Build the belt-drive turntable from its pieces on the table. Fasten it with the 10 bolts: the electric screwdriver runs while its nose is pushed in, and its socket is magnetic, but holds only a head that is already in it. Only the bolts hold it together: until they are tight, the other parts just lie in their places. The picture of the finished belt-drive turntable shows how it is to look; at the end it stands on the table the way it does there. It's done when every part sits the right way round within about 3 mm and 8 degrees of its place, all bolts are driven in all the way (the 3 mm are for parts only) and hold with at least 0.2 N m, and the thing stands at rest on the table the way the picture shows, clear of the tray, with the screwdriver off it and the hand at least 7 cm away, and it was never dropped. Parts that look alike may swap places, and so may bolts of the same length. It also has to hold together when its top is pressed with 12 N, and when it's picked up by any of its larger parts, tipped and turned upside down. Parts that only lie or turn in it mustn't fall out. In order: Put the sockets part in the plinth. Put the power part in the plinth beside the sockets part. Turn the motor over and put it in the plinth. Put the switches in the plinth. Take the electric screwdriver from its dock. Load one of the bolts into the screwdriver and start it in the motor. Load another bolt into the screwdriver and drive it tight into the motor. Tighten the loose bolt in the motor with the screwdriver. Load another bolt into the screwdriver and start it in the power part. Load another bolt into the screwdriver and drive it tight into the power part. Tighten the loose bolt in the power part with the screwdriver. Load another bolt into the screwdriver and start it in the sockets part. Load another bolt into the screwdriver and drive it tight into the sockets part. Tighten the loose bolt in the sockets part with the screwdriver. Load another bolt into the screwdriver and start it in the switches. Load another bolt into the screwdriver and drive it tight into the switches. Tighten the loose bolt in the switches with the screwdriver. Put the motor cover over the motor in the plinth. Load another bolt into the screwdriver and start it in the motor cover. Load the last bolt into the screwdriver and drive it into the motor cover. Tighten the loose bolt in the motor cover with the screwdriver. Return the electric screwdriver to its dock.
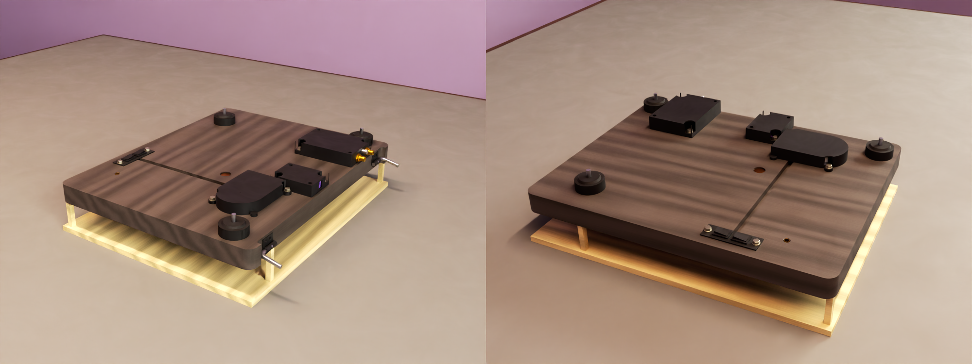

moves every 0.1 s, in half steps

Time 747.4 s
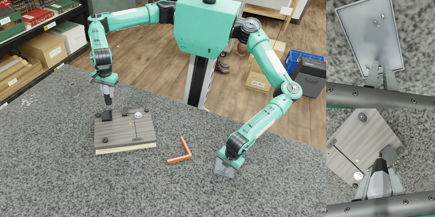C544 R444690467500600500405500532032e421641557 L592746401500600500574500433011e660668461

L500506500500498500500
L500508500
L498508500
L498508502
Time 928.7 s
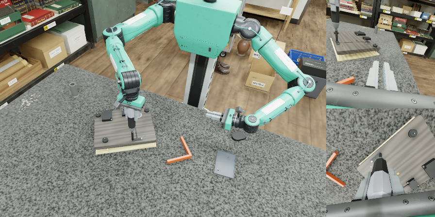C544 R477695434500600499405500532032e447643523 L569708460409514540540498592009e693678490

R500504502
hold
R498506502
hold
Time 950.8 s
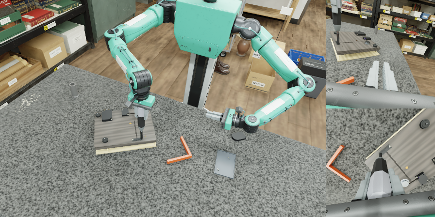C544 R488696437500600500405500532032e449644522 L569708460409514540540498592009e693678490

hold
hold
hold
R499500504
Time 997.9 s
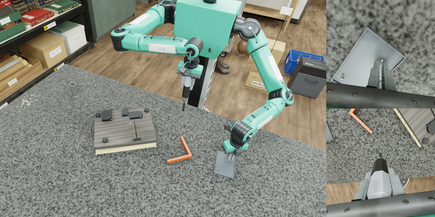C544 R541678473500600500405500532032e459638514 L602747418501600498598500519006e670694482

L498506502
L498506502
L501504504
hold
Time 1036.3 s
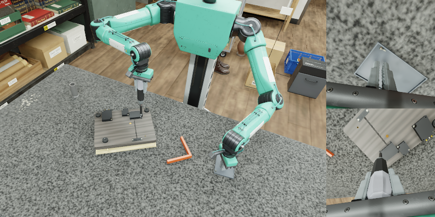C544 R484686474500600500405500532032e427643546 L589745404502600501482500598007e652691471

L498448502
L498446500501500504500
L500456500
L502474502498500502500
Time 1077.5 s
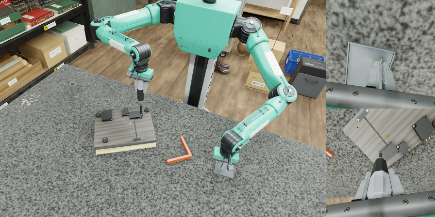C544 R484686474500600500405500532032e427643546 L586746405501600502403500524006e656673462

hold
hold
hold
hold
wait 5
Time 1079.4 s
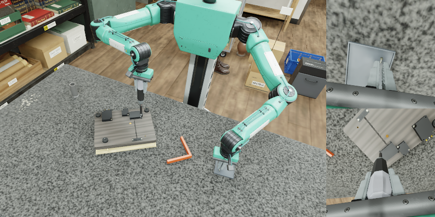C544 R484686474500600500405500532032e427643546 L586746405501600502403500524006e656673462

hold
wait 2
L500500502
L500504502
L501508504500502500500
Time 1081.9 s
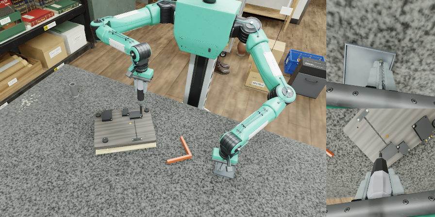C544 R484686474500600500405500532032e427643546 L586749405501600502403500525006e655674463

hold
hold
hold
hold
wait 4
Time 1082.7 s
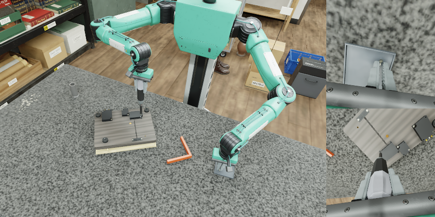C544 R484686474500600500405500532032e427643546 L586749405501600502403500525006e655674463

hold
hold
hold
hold
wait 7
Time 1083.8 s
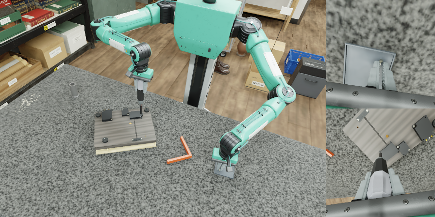C544 R484686474500600500405500532032e427643546 L586749405501600502403500525006e655674463

hold
hold
hold
hold
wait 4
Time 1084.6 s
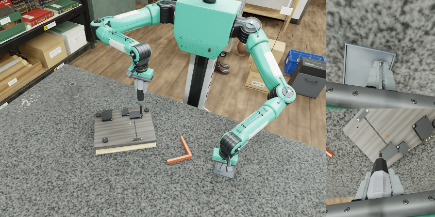C544 R484686474500600500405500532032e427643546 L586749405501600502403500525006e655674463

hold
hold
hold
hold
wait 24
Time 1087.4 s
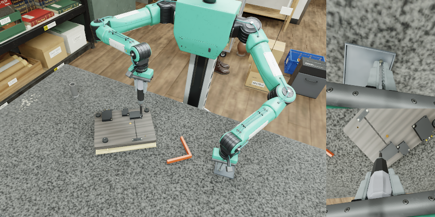C544 R484686474500600500405500532032e427643546 L586749405501600502403500525006e655674463

hold
hold
hold
hold
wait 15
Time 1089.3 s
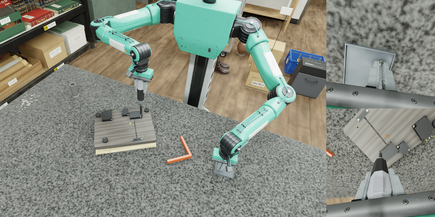C544 R484686474500600500405500532032e427643546 L586749405501600502403500525006e655674463

hold
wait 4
R500498502
R502502500
R504506499
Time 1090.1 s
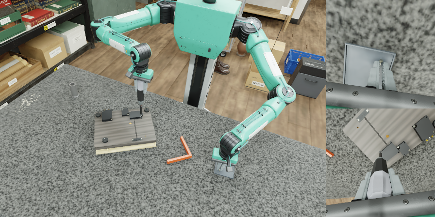C544 R485687473500600500405500532032e427643546 L586749405501600502403500525006e655674463

R502508500
R500508502
R500506502
R500504502
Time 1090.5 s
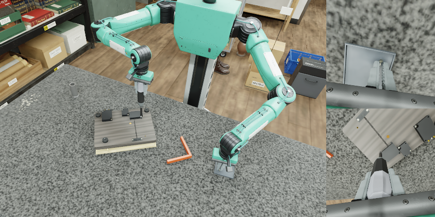C544 R485690473500600500405500532032e427644546 L586749405501600502403500525006e655674463

R500504502
R501504504
R501502504
R500500502
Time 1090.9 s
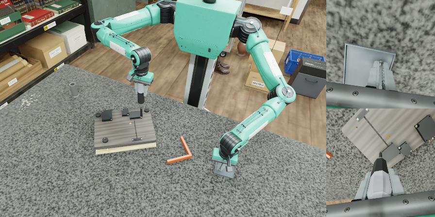C544 R485691473500600500405500532032e427645546 L586749405501600502403500525006e655674463

R500500502
hold
R500498502
hold
hold
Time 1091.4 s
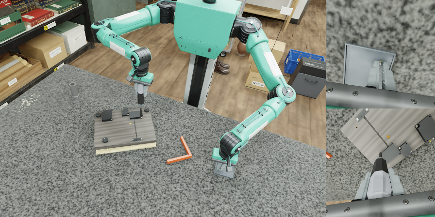C544 R485692473500600500405500532032e427645546 L586749405501600502403500525006e655674463

R501496504
R501496506
hold
R498496502
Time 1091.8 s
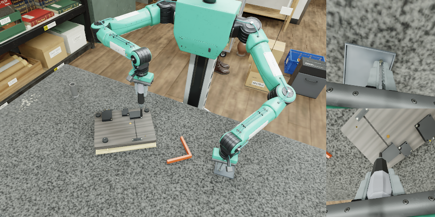C544 R485692474500600500405500532032e427645546 L586749405501600502403500525006e655674463

R500496502
hold
R502498502
hold
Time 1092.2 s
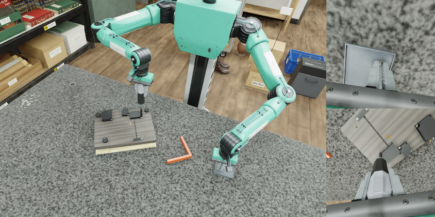C544 R485692473500600500405500532032e427646546 L586749405501600502403500525006e655674463

R500500502
hold
hold
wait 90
R498494502
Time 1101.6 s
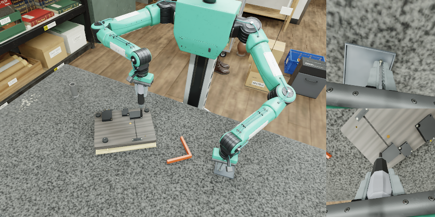C544 R485693473500600500405500532032e427646546 L586749405501600502403500525006e655674463

hold
R498496502
hold
hold
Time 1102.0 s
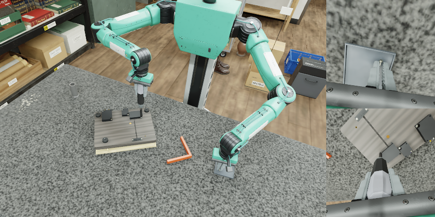C544 R484693473500600500405500532032e427646546 L586749405501600502403500525006e655674463

R501496504
hold
hold
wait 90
R500494500
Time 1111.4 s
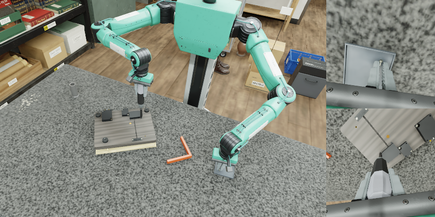C544 R485693474500600500405500532032e427646546 L586749405501600502403500525006e655674463

hold
hold
R500498502
hold
hold
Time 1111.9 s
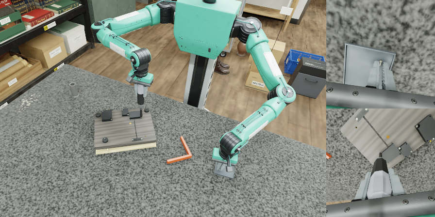C544 R484693473500600500405500532032e427646546 L586749405501600502403500525006e655674463

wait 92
R503494503
hold
hold
hold
hold
hold
hold
hold
hold
hold
hold
hold
hold
hold
hold
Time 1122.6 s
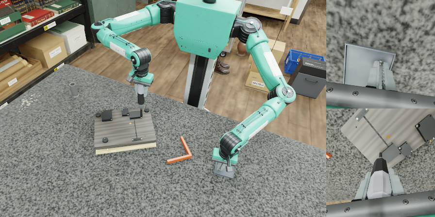C544 R485693473500600500405500532032e427646546 L586749405501600502403500525006e655674463

hold
hold
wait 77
R500498502
R500502502
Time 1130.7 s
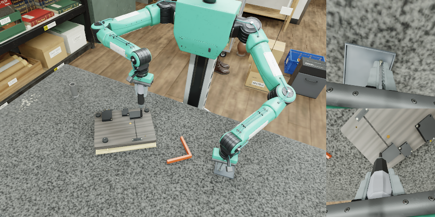C544 R485693473500600500405500532032e427646546 L586749405501600502403500525006e655674463

R500506502
R500506502
R500506502
L500498502
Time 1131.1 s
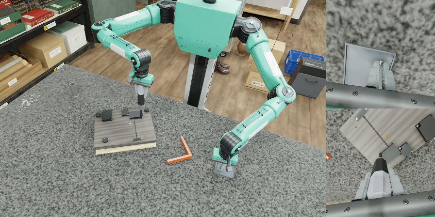C544 R485694473500600500405500532032e428646546 L586749405501600502403500525006e655674463

hold
R500504502
hold
hold
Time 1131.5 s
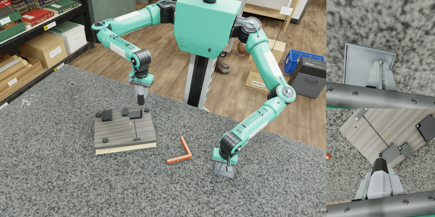C544 R485694473500600500405500532032e428647546 L586749405501600502403500525006e655674463

hold
hold
R498504502
hold
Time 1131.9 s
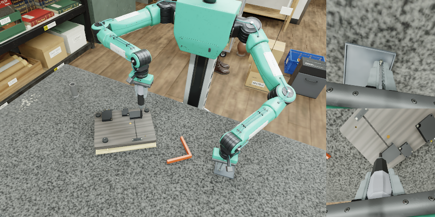C544 R485694473500600500405500532032e428647546 L586749405501600502403500525006e655674463

hold
R500498502
R500494502
R501494504
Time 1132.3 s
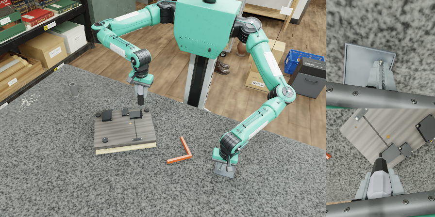C544 R485694473500600500405500532032e428646546 L586749405501600502403500525006e655674463

hold
hold
R500496502
hold
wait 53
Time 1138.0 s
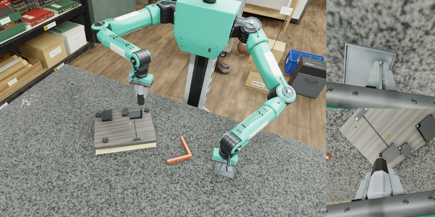C544 R485694473500600500405500532032e427646546 L586749405501600502403500525006e655674463

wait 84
L500498502500500500493
hold
hold
hold
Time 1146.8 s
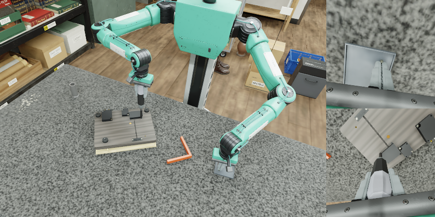C544 R485694473500600500405500532032e427646546 L586749405501600503403500525001e655674463

R500490502
R500474502
R506458501 L500492502
R525454501 L500478502
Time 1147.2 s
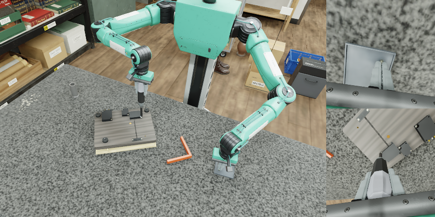C544 R485689473500600500405500532032e428645546 L586748405501600503403500525001e655674463

R551462501 L499458504500496502500
R584470499e536486449 L494438510501484504500
R604478499 L489436517504468507500
R613482501 L482454529509448512500
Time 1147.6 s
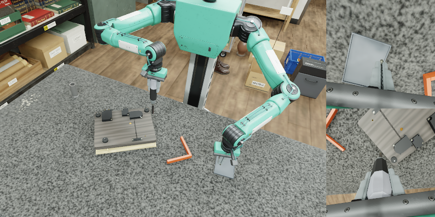C544 R503684473500600500405500532032e434642536 L584737407496600504401496509001e658670463

R615484503 L480480537514434515500
R617480502e567492432 L478490540516428515500
R613480503 L478494540517428513500
R599480504 L476494540521430512500
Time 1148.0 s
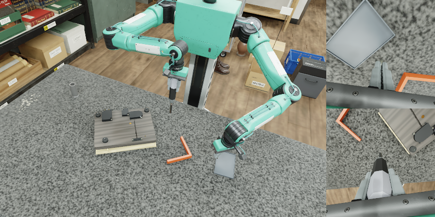C544 R527680473500600500405500532032e448641522 L580735415483598510410488458001e663674466

R579482505 L476492540523430511500
R556486504 L476494540525430511500
R538490504 L476494540529432510500e513516513
R525492502 L476494540531432509500
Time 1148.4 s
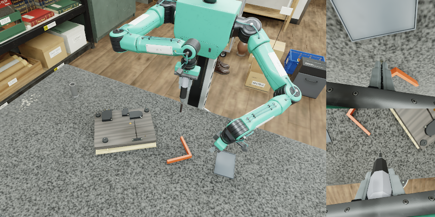C544 R538679473500600500405500532032e457640515 L575734422470594515438493422001e666678469

R517494502 L478494540532434507500
R509492502 L478492538534434505500
R505494503 L476492538538436504500
L477492542540436505500
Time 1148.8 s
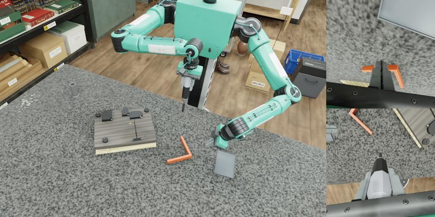C544 R541678473500600500405500532032e459640514 L570733430456587521486517402001e669682473

L477492542542438505500
L477492542544440502500
L474492541548442502500
L476492538549442501500e507512513
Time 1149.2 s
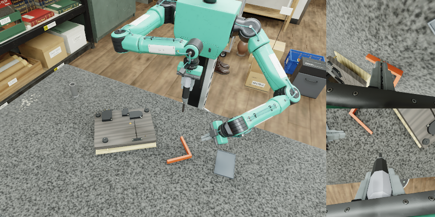C544 R541678473500600500405500532032e459640514 L565732438444578527527548416001e672685477

Re500494500 L476492538549444501500
L478494540551446499500
L477492542553450498500
L476492540557452497500
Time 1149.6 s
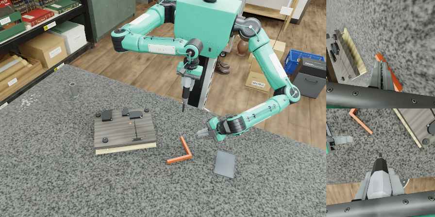C544 R541678473500600500405500532032e459639514 L560731446434568531553572455001e674687481

L478490538559452497500
L478490540559454497500
L478490540561456496500
L478490540562460494500
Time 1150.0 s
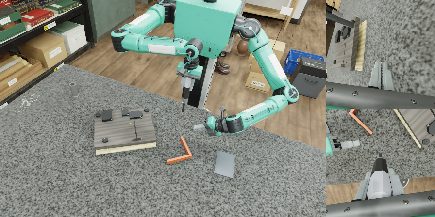C544 R541678473500600500405500532032e459639514 L556729454424556535562578509001e676691485

L478490538562462494500
L478490538564464494500
L480490537567466495500
L480492539568468493500e503516512
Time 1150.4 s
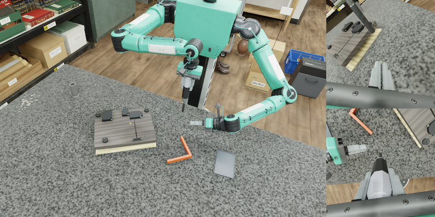C544 R541678473500600500405500532032e459639514 L552728461417542537556559558001e676694488

L478492540568470493500
L478490540568474493500
L478490540566478493500
L479492535558482493500
